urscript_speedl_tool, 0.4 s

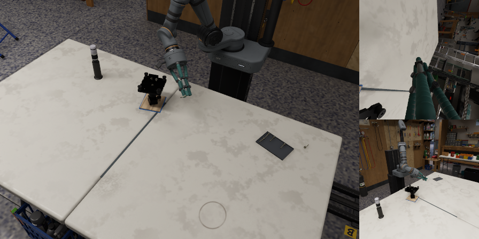R 69 918 1082, 33 58 -74, 80 -59 -10, 14. Base. Camera 1098, 3 71 71, 100 -4 0

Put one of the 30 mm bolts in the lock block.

speedl(in_tool([-0.002, -0.045, -0.072, -0.13, -0.14, 0.68]), a=5)
rq_move(255)
set_base([0.000, 0.000, 0.000])
